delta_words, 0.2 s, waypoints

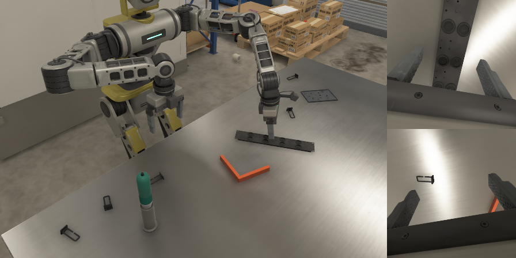R -91 643 854, 0 100 0, 71 0 71, 110. L 309 766 972, 19 98 -5, -29 1 -96, 85. Base. Camera 1590, 0 62 78, 100 0 0

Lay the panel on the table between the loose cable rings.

R right 0 L right 2 down 3 near 3 tipnear 1 ccw 2 B500500500
